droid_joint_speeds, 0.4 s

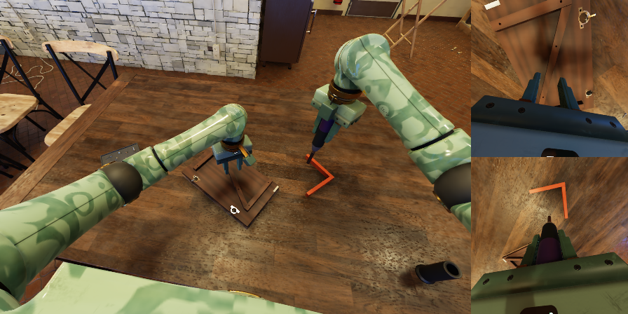R joints 68 21 -50 77 112 -142 -38, 553 -167 998, -1 0 -100, -71 -70 0, 33. L joints 51 12 -54 78 85 -122 121, 492 82 852, -2 -1 -100, -51 86 0, 34. Torso joints 366. Base. Camera 130 12 1395, 60 10 -79, 16 -99 0

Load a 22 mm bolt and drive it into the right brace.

[0.00, 0.00, 0.00, 0.00, 0.00, 0.00, 0.00, 0.79, -0.07, 0.12, 0.01, 0.18, 0.01, -0.02, 0.15, 0.91, 0.000, 0.000, 0.000, 0.000]
